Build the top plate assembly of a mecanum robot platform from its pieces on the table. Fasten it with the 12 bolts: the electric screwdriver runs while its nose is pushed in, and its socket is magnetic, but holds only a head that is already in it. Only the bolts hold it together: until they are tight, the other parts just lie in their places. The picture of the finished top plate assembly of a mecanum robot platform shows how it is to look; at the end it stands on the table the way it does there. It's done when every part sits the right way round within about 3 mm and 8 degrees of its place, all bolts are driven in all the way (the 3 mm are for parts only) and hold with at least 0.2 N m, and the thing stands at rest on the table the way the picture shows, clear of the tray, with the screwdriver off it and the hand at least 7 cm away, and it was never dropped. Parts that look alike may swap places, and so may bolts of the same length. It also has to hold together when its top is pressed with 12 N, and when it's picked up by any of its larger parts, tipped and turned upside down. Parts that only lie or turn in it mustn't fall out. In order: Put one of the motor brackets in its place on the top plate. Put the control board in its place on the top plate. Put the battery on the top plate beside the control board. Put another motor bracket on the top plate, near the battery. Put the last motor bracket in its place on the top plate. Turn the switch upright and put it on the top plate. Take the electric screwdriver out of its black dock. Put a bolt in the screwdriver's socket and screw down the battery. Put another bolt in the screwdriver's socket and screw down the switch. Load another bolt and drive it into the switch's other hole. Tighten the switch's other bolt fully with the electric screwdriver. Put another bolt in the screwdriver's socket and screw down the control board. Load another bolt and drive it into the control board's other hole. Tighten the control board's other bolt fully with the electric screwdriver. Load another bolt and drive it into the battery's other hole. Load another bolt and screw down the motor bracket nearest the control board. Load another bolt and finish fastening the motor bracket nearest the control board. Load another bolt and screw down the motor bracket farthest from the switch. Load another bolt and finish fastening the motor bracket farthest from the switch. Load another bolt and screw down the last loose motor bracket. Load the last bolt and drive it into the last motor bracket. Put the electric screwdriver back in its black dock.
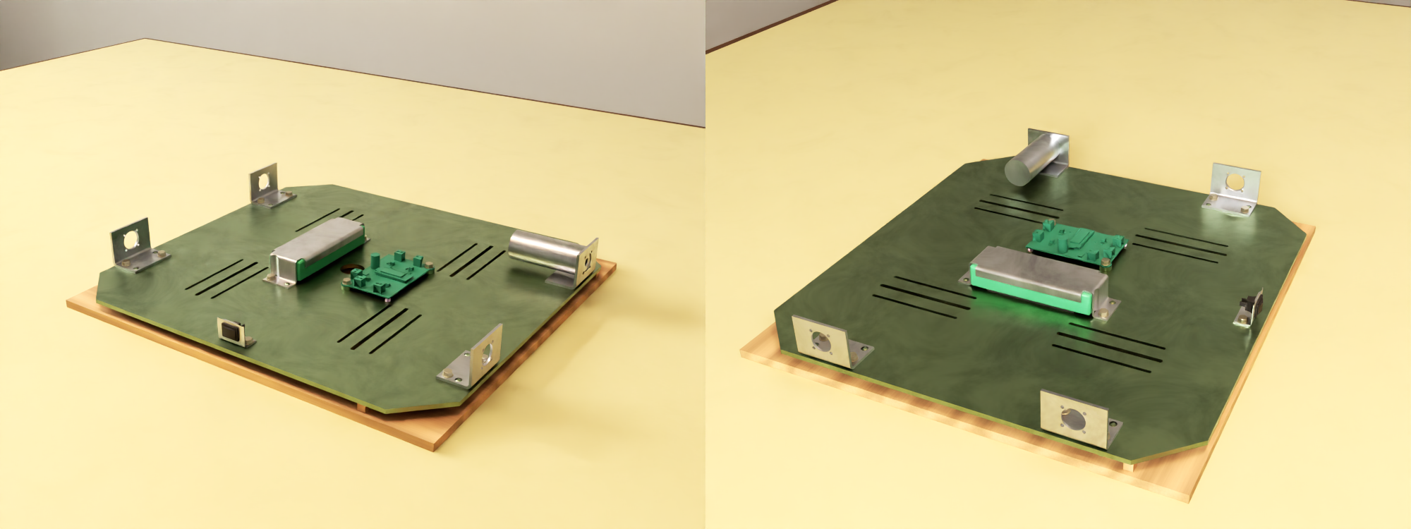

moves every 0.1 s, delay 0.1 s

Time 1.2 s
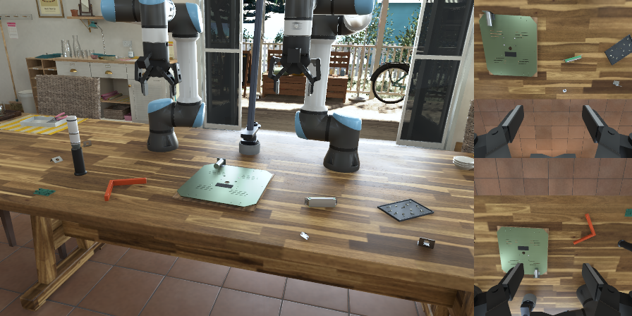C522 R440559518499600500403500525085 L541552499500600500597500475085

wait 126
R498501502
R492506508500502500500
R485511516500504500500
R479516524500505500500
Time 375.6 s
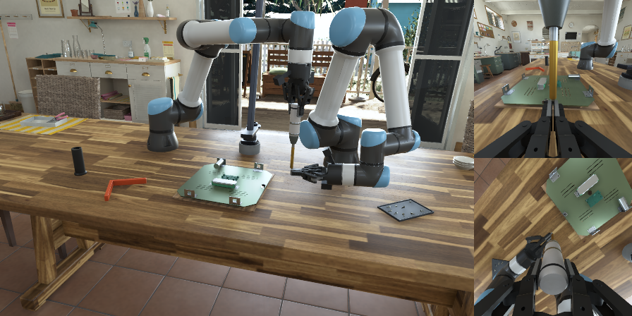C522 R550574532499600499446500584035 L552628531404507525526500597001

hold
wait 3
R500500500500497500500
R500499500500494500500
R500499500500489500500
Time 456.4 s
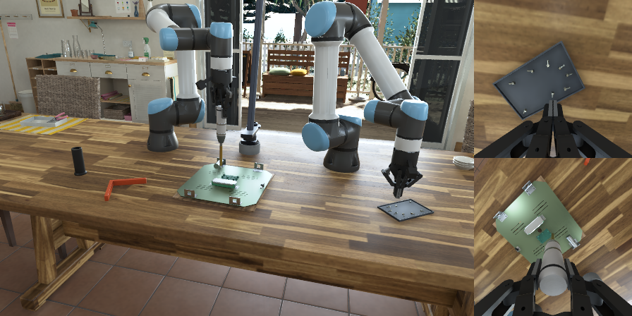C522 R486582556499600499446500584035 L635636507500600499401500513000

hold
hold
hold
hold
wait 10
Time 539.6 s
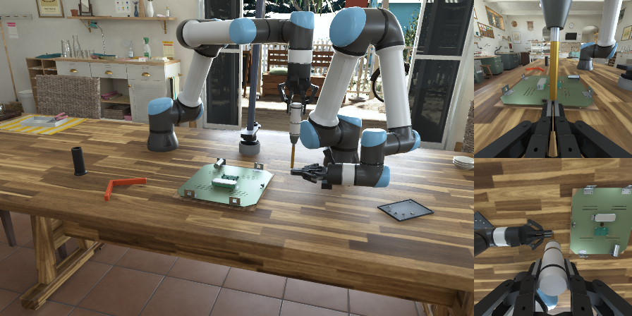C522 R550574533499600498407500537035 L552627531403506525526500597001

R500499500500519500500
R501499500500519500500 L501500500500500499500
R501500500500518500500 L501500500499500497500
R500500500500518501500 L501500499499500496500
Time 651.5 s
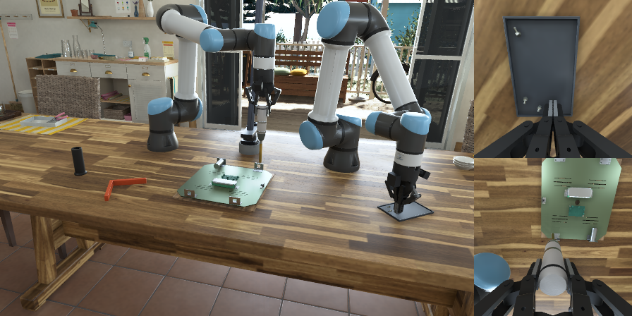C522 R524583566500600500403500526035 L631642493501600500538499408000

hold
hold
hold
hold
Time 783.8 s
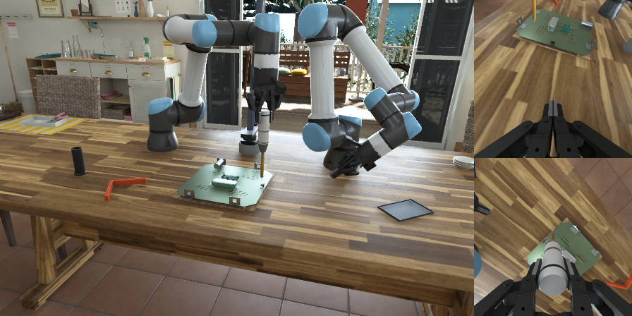C522 R520576515500600500412500453035 L588627525430570515504482598000

R463507477 L539505493504489484500
R468505481 L538504493504489484500
R475505487 L538503494504488485500
R483505492 L536503494503488485500
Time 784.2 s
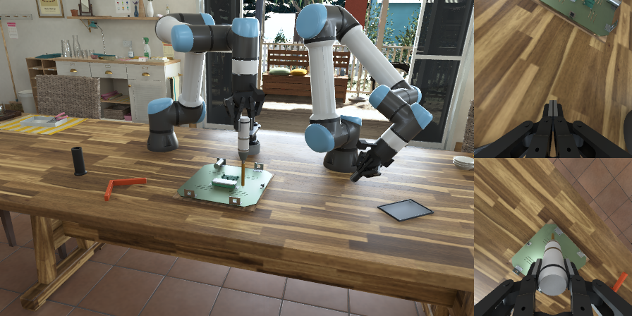C522 R504580505500600499412499453035 L605629522445583510484477596000

R491504495 L536503494503488485500
R497504499 L534503494503487486500
R499503501 L534503494502486486500
R500502501 L533502494501487486500
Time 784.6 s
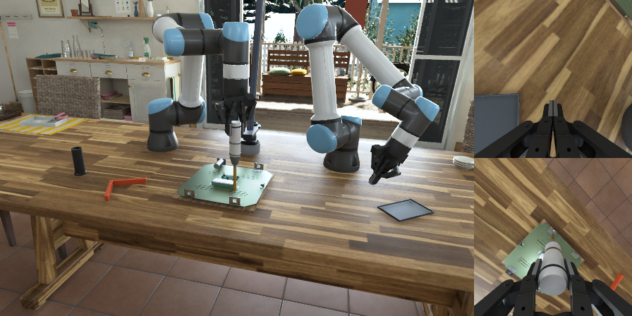C522 R499582503499600499412499453035 L620630520461592506462478590000

L532502495501487486500
L533503495501486486500
L534503495501485487500
L533503494501486488500
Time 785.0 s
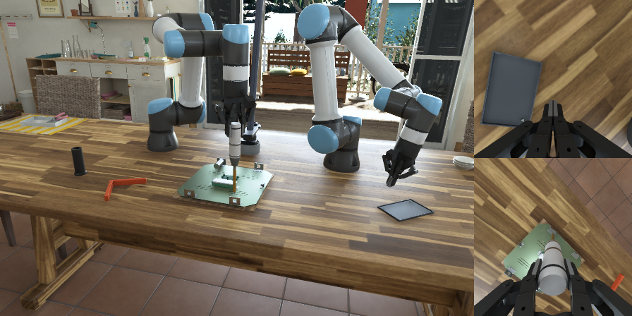C522 R499583503499600499412499453035 L634631518478598502441485579000

L529503494500487488500
L526503495500488489500
L521504496500490491500
L515505497500493494500
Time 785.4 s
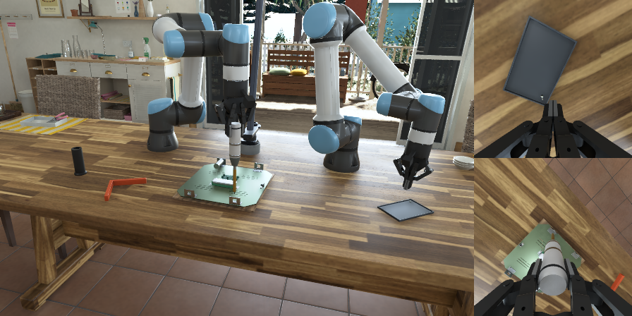C522 R499583503499600499412499453035 L648633516496600500423497564000

L508506499500496496500
L503507500
L500506500
L500504500
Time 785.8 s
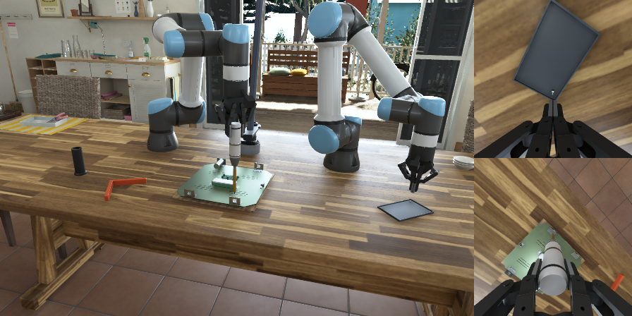C522 R499583503499600499412499453035 L651635515500600500420500560000

L500502500
hold
hold
hold
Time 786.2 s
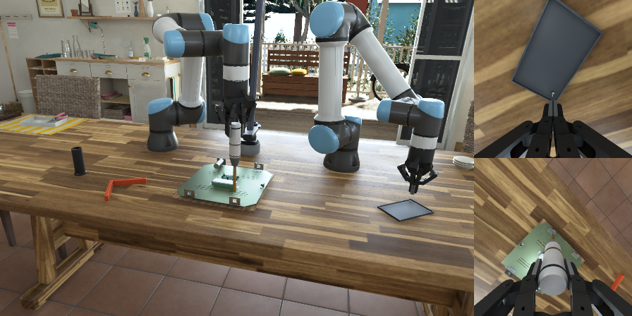C522 R499583503499600499412499453035 L651636515500600500420500560000

hold
hold
hold
hold
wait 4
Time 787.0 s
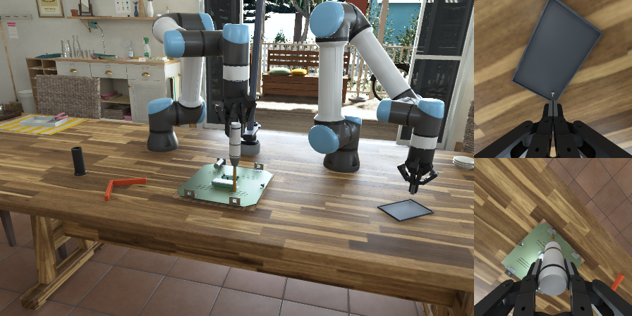C522 R499583503499600499412499453035 L651636515500600500420500560000

hold
hold
hold
hold
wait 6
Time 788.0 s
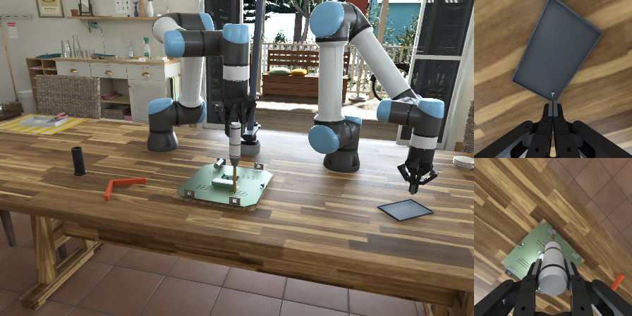C522 R499583503499600499412499453035 L651636515500600500420500560000

hold
hold
hold
hold
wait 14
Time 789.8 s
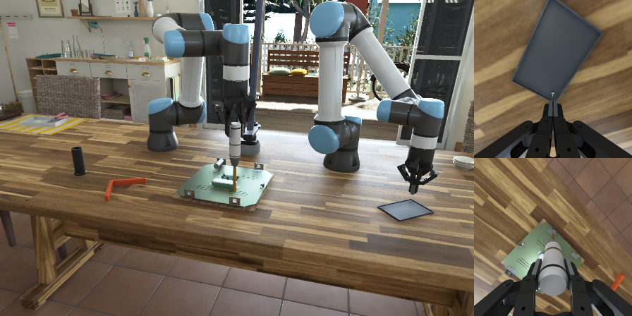C522 R499583503499600499412499453035 L651636515500600500420500560000

hold
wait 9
L500503499
L499508499
L499511500
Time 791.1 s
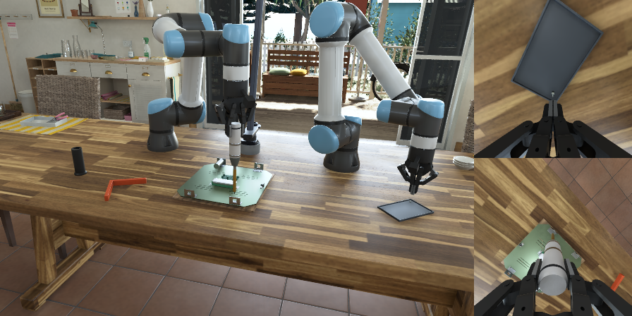C522 R499583503499600499412499453035 L651636515500600500420500560000

L499511500
L500509500
L500506500
L500503499
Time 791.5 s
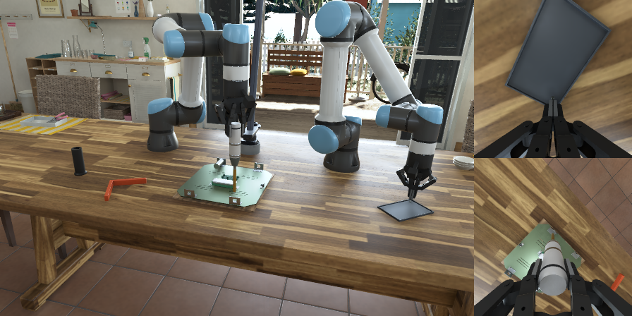C522 R499583503499600499412499453035 L651641515500600500420500560000

L500503499
L500503500
hold
hold
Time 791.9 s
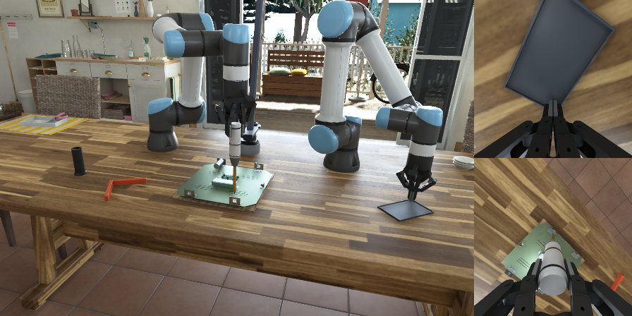C522 R499583503499600499412499453035 L651642515500600500420500560000

hold
hold
hold
L500501500
L500501498
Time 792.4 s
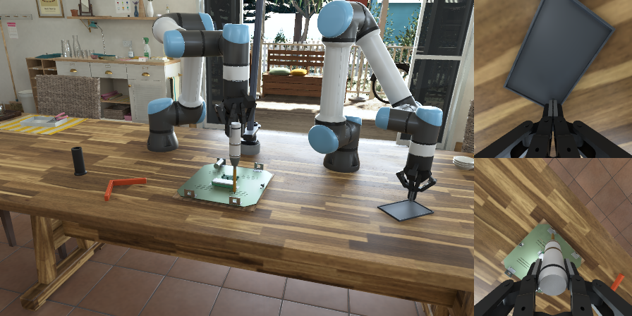C522 R499583503499600499412499453035 L651642515500600500420500560000

L499502496
L499502495
L499502496
L500502496
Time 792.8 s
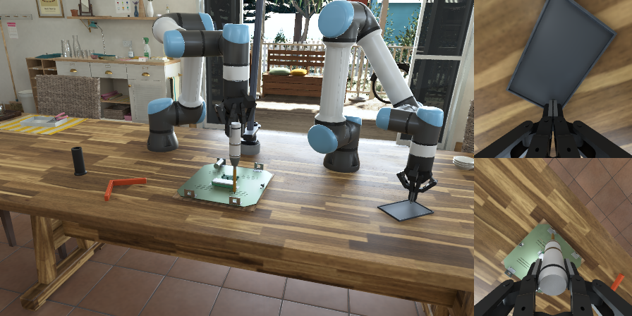C522 R499583503499600499412499453035 L651642513500600500420500560000

L500502496
L499502495
L500500502
hold
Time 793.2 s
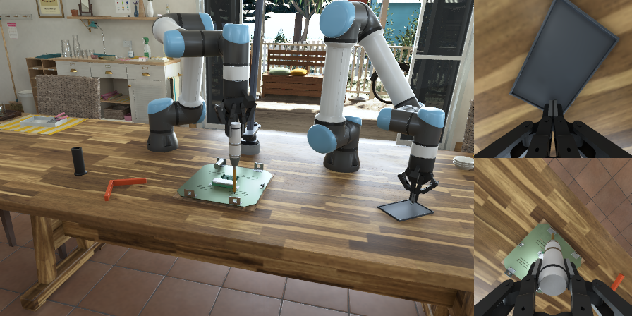C522 R499583503499600499412499453035 L651642511500600500420500560000

hold
hold
hold
hold
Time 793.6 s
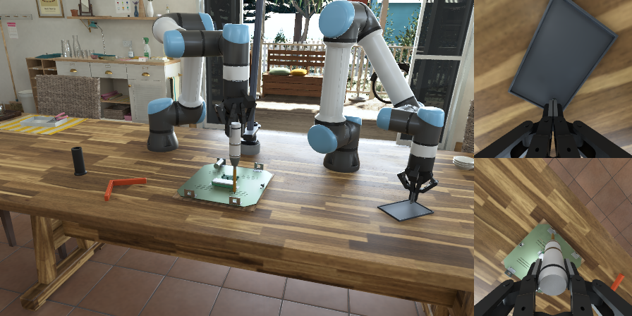C522 R499583503499600499412499453035 L651642512500600500420500560000

L500501499
L500502498
L499502497
L498502496
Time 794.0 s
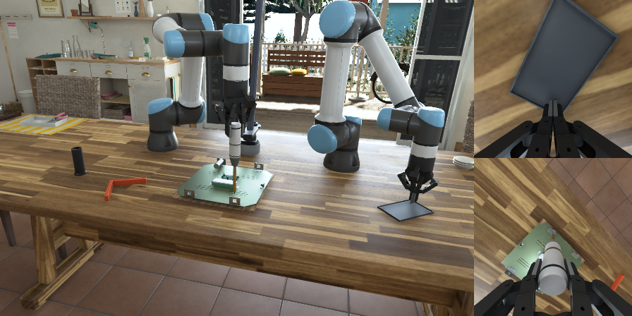C522 R499583503499600499412499453035 L651642512500600500420500560000

hold
L499501499
hold
L500499499499500500514
